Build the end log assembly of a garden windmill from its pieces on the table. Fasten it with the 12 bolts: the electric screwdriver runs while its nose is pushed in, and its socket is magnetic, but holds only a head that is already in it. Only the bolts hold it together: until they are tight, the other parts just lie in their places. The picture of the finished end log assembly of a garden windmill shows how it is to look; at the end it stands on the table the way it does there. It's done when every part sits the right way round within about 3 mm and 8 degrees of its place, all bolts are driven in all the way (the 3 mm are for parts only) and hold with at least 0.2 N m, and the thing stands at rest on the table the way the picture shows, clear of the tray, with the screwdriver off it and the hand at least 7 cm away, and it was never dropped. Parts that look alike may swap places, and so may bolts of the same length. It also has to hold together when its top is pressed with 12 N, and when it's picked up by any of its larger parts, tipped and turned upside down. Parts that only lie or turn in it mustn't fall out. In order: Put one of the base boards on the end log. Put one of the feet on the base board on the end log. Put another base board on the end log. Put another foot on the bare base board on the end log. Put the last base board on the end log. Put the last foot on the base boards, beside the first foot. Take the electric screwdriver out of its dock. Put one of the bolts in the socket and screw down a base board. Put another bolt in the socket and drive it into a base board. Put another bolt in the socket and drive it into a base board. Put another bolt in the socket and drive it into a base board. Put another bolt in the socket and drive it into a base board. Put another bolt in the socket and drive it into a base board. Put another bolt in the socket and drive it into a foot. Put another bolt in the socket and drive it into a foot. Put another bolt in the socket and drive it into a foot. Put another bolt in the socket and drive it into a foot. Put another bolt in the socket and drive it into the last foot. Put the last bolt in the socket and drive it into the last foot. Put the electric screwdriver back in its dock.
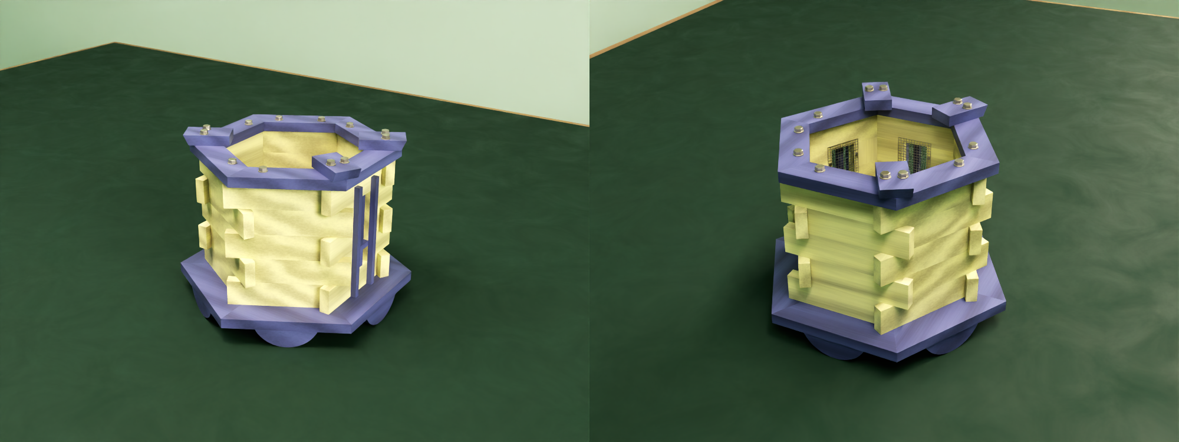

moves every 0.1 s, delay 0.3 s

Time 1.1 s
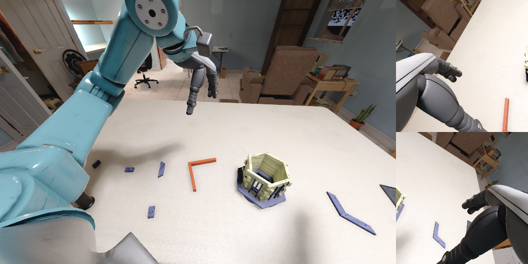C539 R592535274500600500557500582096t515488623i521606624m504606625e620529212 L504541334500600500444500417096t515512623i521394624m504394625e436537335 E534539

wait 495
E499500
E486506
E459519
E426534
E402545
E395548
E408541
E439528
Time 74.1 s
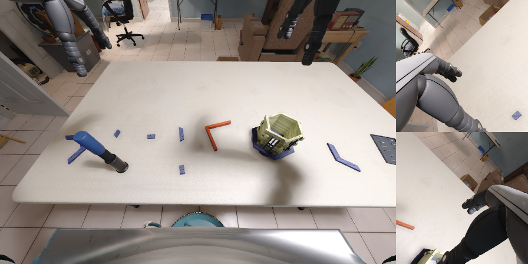C556 R547533324500600500499500600096t515488623i521606624m504606625e605528287 L441538323500600500501500400096t515512623i521394624m504394625e386536282 E500555

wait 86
Li499500500m500507500
Li497500500m500533494
Li495500500m501556473
Li495500500m502553456
Lm503530459
Lm502510476
Lm500503491
Lm500501494
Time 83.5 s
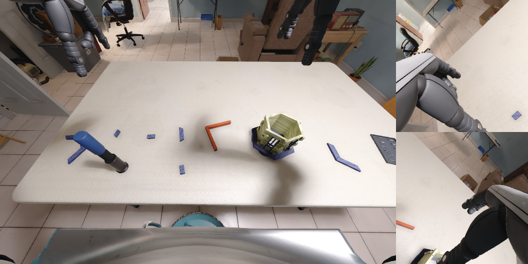C556 R547533324500600500499500600096t515488623i521606624m504606625e604528287 L441538323500600500501500400072t515512623i516395624m506455586e386536282 E500555

Lm500500496
hold
hold
hold
hold
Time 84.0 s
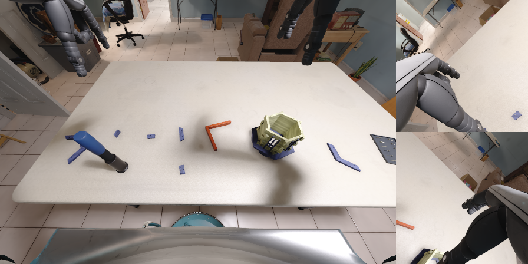C556 R547533324500600500499500600096t515488623i521606624m504606625e604528287 L441538323500600500501500400072t515512623i515395624m506457574e386536282 E500555

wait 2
L498500500500499500500t500496501i500510501
L492499501500496500500t500490501i500515501
L484499501500492500500t500489501i500516497e490495490
L473500502500488500500t500488500i500514489e484492483
L462500502500483500500t500489495i501513483e480492478
L454500502500478500500t500488489i501511487e480492474
Re500499499 L451501502500476500500t500488483i501510492e481492473
L452504501500476500500t500490486i500503498e483492474
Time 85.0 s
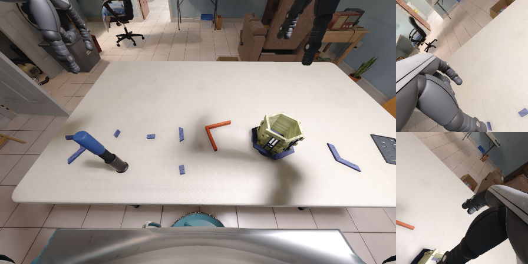C556 R547533323500600500499500600096t515488623i521606624m504606625e604528287 L430538323500600500518500402044t515497624i516419615m506457574e380533276 E500555

L456512502500475500500t501489491i500504499e486497479
Re500499500 L462519504500475501500t499498500i500503499
L468528502500476501500t501491498i502512496m500500497
L474537500501476500500t501486496i503517493
L477545500500475500500t502483494i503515494m500500497e495513492
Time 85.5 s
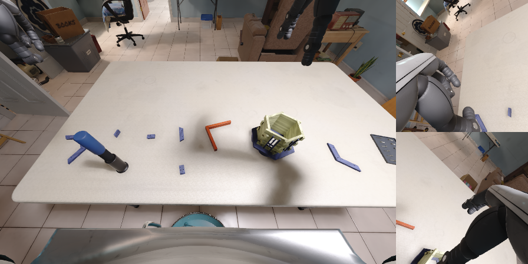C556 R547533324500600500499500600096t515488623i521606624m504606625e604528287 L406543325501600500560499420023t516480607i517428607m506457574e372531264 E500555

L480547502500475501500t500503500i498493503m500500502
L480547502500476501500t500507502
L480548501500476500500
L479548502500476500500i499495502
L479549501500476500500e501512503
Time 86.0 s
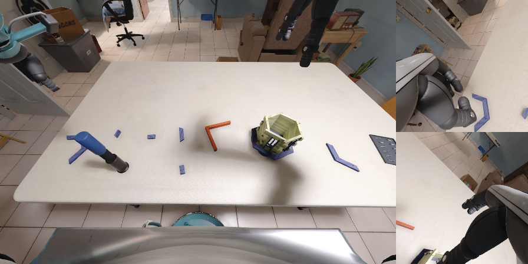C556 R547534324500600500499500600096t515488623i521606624m504606625e605528287 L394567325500600500589500454013t517473605i518435606m506457573e370539260 E500555

L480548500500476500500
L480547500500475501500
L480547501500475501500
L479548501501476500500
L480548502501476500500
